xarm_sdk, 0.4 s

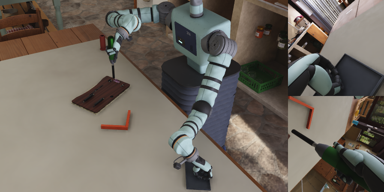R 557 -55 321, 80 -39 -46, 35 92 -17, 0, tips 57 79 66, 17 28 69, 4 21 56. L 414 582 1, -4 5 -100, 72 -69 -6, 0, tips 15 -33 90, 16 -44 91, 5 -36 60. Base. Camera 1012 1149 1003, -40 -70 -59, -87 49 0
right.set_servo_cartesian([556.8, -54.5, 320.8, -159.9, 60.4, 177.1])
right.set_gripper_position(0)
right.move_thumb(56.7, 79.3, 66.2)
right.move_index(17.3, 27.7, 68.8)
right.move_middle(4.2, 21.1, 56.3)
left.set_servo_cartesian([413.7, 581.8, 0.5, -176.4, -0.6, 46.3])
left.set_gripper_position(0)
left.move_thumb(14.6, -32.6, 90.1)
left.move_index(16.2, -43.8, 91.5)
left.move_middle(5.4, -36.4, 59.8)
base.move(0.0, 0.0, 0.0)

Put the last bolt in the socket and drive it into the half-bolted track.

right.set_servo_cartesian([556.5, -54.2, 321.5, -160.1, 60.1, 176.9])
right.move_thumb(54.1, 79.5, 68.0)
right.move_index(17.3, 26.9, 63.3)
right.move_middle(4.5, 24.9, 50.4)
left.set_servo_cartesian([413.2, 582.4, 2.0, -176.4, -0.6, 46.2])
left.set_gripper_position(2)
left.move_thumb(15.6, -32.6, 90.0)
left.move_index(16.4, -42.6, 91.8)
left.move_middle(5.5, -36.2, 58.6)
base.move(0.1, -0.1, 0.0)
